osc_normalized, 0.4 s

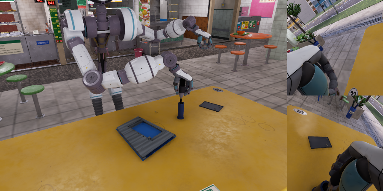R 588 337 948, -6 -5 -100, 34 94 -7, 24, tips 22 31 152, 33 74 155, 10 78 155. L 297 762 1123, 9 10 -99, -70 -70 -14, 0, tips 25 -51 133, 28 -65 135, 9 -55 81. Base. Camera 1530 -367 1458, -83 38 -42, 43 90 -3

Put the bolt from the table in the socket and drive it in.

[-0.001, -0.008, 0.398, 0.000, 0.000, 0.000, 0.84, 0.000, 0.000, 0.000, 0.000, 0.000, 0.000, 0.000, 0.000, 0.000, 0.000, 0.000, 0.000, 0.000, 0.000, 0.000, 1.00, 0.000, 0.000, 0.000, 0.000, 0.000, 0.000, 0.000, 0.000, 0.000, 0.000, 0.000, 0.000]
